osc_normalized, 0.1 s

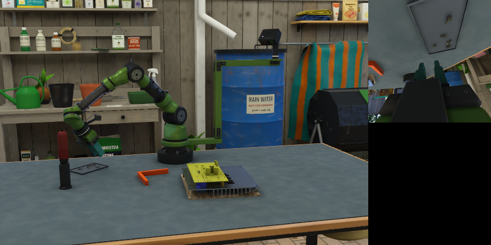R 76 -352 77, -35 45 -82, -79 -61 0, 25. Camera 1863 -316 510, -97 19 -17, 19 98 -1

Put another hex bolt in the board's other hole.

[-0.035, -0.012, -0.050, 0.029, 0.020, -0.102, 0.46]
